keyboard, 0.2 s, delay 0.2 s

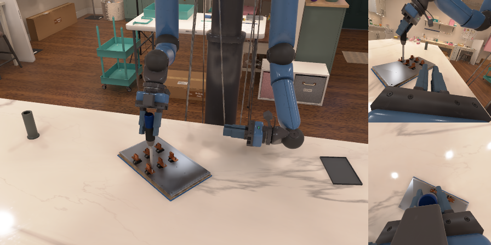R -112 563 875, -11 86 -51, -97 2 24, 35. L 151 625 979, -97 0 23, 23 0 97, 14. Camera 747, 0 52 85, 100 0 0

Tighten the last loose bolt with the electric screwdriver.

R> f2 s1 x35
